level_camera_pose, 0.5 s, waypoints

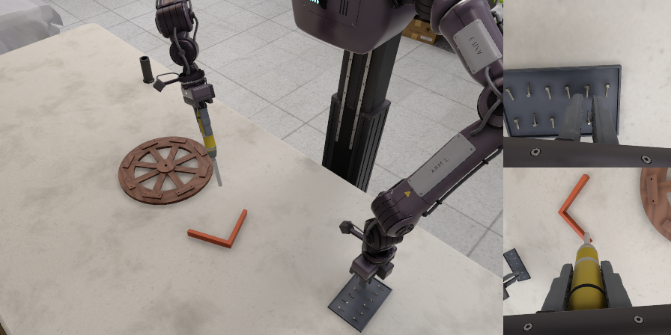R -130 718 874, 21 90 -39, -41 44 80, 30. L 278 947 549, 0 100 0, 76 0 64, 10. Base. Camera 1739, -1 70 71, 100 1 0
R467679468521590461459544580030 L570737387500600500576500564010 B500500500

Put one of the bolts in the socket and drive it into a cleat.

R467679468521590461459544580000 L569738388500600500576500565010
